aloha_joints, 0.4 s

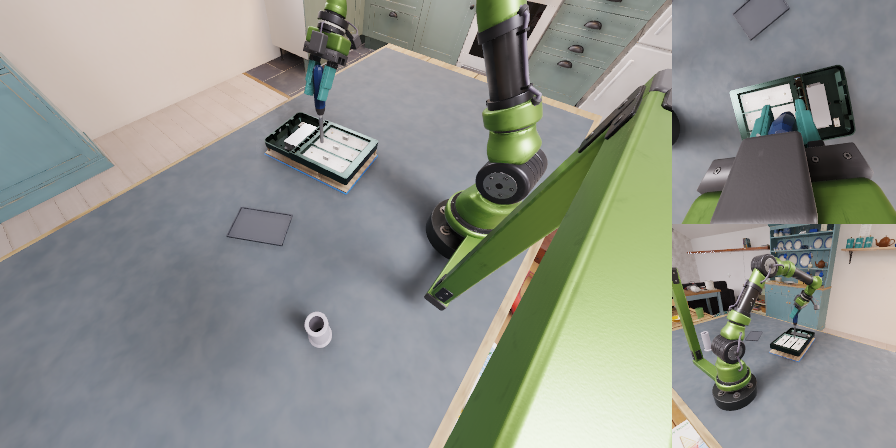R joints 4 30 -8 79 3 98 -144, 467 30 210, -4 50 -87, 100 9 1, 33. Camera 27 448 533, 36 -41 -84, -75 -67 0
[0.071, 0.526, -0.136, 1.371, 0.048, 1.717, -2.517, 0.35]

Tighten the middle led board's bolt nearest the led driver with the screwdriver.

[0.068, 0.533, -0.135, 1.374, 0.053, 1.704, -2.513, 0.00]
